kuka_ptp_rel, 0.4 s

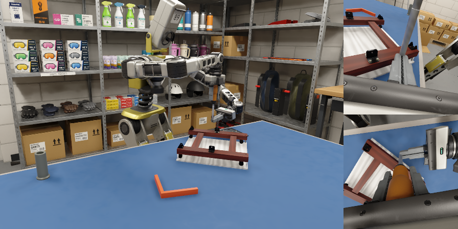R joints 93 3 -83 88 -86 97 -80, 391 64 230, 0 1 -100, 26 97 1, 35. L joints 46 46 -70 84 144 -66 79, 392 76 100, -26 -94 -22, -97 26 0, 2. Torso joints 386. Base. Camera 1036 -1170 507, -58 77 -26, 80 60 1

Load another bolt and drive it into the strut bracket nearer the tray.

R: PTP_REL {A1 0.69, A2 -0.07, A3 0.57, A4 -0.44, A5 0.63, A6 0.64, A7 -0.25}
R: GRIP(0.3)
L: GRIP(0.0)
